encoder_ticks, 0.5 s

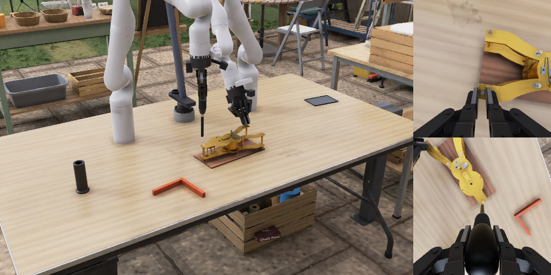R joints 39 13 16 95 -6 71 -142, 414 -143 293, 1 4 -100, 87 -50 -1, 34. L joints 88 28 37 136 40 13 -107, 338 110 98, 45 9 -89, 20 -98 1, 11. Camera 1775 -952 876, -77 47 -44, 52 85 -1
2491,2193,2230,3132,1983,2859,438,34,3054,2364,2471,3596,2507,2196,835,11

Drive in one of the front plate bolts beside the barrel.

2535,2227,2211,3075,1978,2870,372,24,3034,2293,2439,3582,2486,2276,882,11
